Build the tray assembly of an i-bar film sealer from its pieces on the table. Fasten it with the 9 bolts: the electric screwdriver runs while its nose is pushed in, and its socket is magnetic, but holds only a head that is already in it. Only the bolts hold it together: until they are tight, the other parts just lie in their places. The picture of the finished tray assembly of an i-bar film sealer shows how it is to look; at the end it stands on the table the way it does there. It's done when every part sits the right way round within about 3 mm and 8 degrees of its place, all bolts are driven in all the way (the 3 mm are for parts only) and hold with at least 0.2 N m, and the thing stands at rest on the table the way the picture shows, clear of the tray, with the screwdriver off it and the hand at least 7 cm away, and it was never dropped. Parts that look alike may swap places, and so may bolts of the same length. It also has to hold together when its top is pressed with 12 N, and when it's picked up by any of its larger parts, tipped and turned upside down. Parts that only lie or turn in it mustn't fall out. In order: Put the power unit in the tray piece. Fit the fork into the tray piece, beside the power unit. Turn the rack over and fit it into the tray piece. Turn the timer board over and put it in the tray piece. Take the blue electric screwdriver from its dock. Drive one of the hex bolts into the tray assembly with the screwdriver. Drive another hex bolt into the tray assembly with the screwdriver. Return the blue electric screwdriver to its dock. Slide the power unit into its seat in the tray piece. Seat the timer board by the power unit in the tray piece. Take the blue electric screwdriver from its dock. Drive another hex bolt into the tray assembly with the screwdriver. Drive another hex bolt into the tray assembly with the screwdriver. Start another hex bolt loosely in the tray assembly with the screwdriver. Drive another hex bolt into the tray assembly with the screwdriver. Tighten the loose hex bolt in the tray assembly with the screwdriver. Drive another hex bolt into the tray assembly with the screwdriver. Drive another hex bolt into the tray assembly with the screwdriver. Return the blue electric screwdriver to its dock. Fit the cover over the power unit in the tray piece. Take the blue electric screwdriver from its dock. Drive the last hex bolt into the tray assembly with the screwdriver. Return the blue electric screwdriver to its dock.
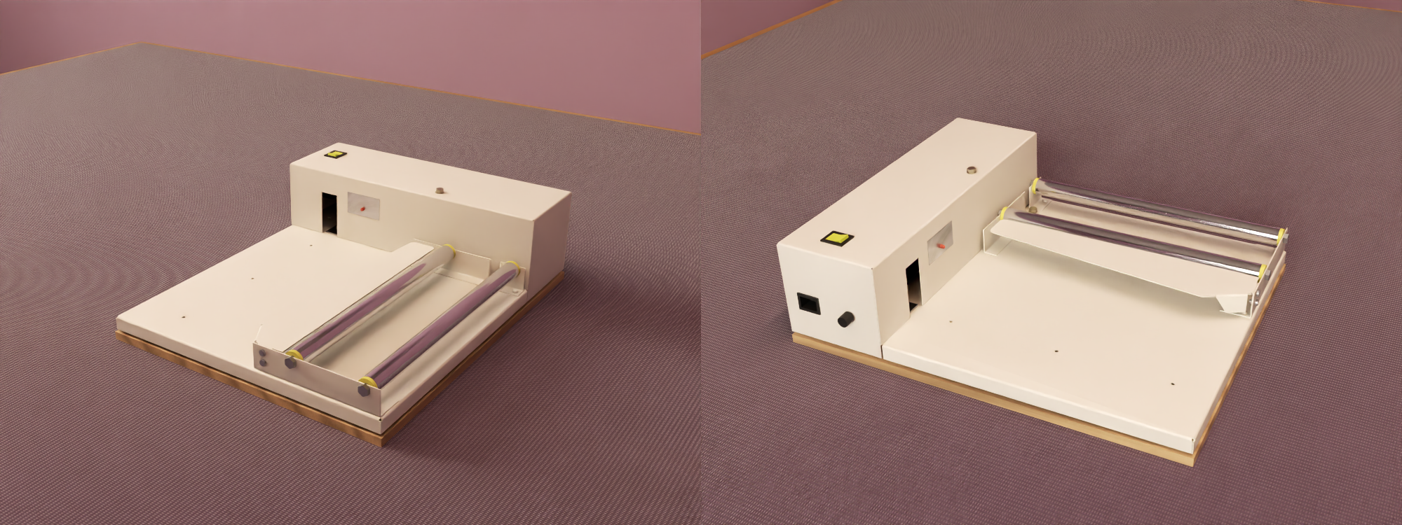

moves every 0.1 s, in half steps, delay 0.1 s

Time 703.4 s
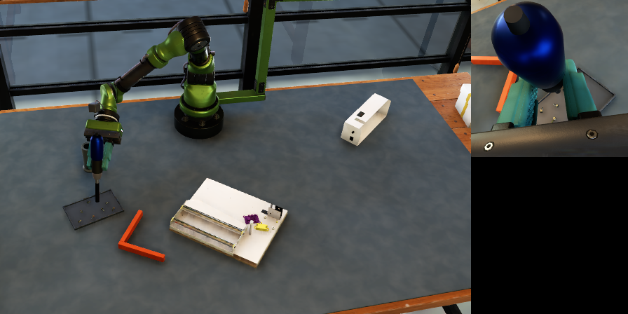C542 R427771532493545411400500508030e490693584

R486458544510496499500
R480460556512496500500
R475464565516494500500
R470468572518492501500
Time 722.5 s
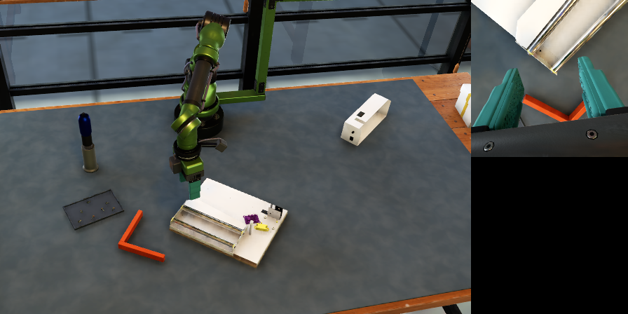C542 R500777515503600504555502416060e507694584

R639532489495436503500
R626524498496444499500e526514490
R611520504496454497500
R590514507496464497500e517510494
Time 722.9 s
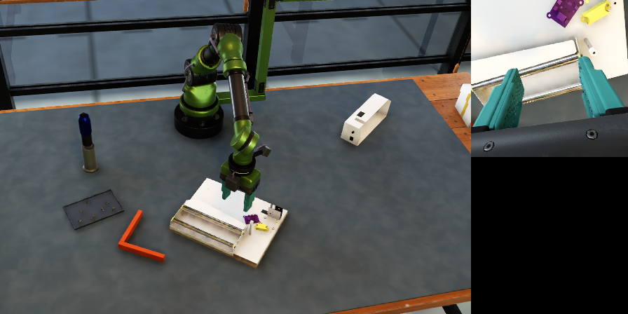C542 R530783513499600502587502450060e513698582

R570510506496472497500
R546506504496482497500
R523504505498492500500
R506500501500498500500
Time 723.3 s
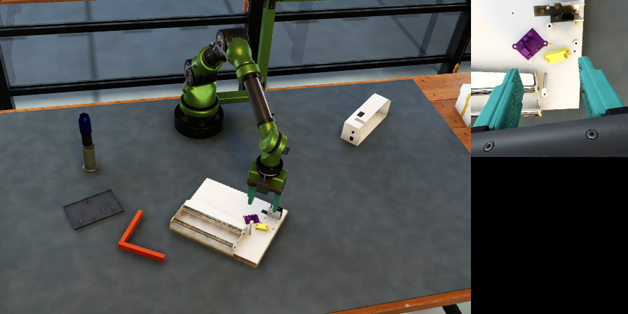C542 R543785514500600499594500467060e516699581

hold
hold
hold
hold
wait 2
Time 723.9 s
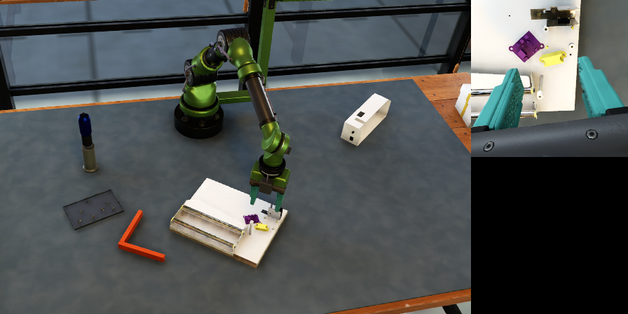C542 R543785514500600499595500467060e516699581

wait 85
R500502500500500500478
R499510496500498498500
R497520492503496496500
R496534487503492494500
R496546483503488492500
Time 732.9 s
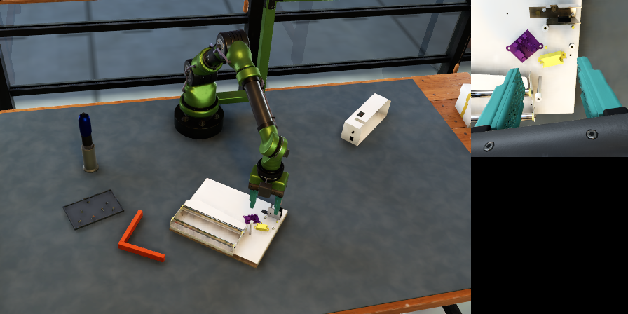C542 R543790513502600501596498471043e515701578

R496548483503490490500
R494546485503492492500
R497540490503494496500
R501534496
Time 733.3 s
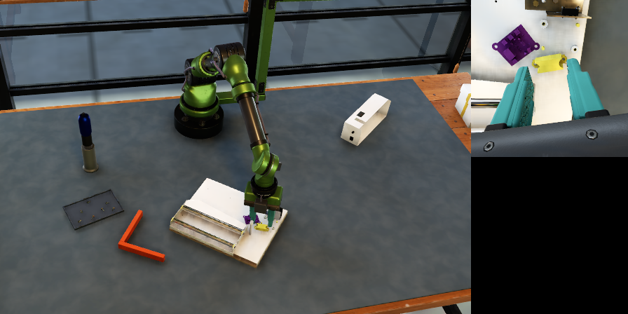C542 R542800509507600504597494477038e514707572

R500526500
R500516502
R500508502
hold
